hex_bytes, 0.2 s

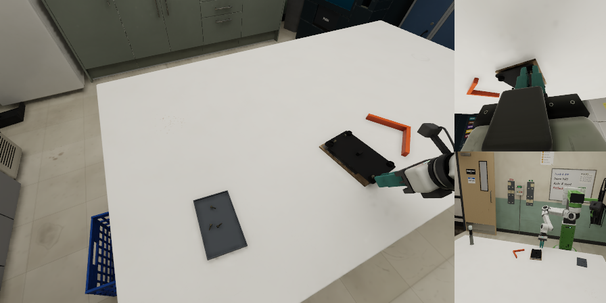R 403 449 258, -15 91 39, -93 0 -36, 11. Base. Head -25 52. Camera 503, 0 79 62, 100 0 0

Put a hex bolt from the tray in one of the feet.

7FF8008008078137FCE1B800800800800800
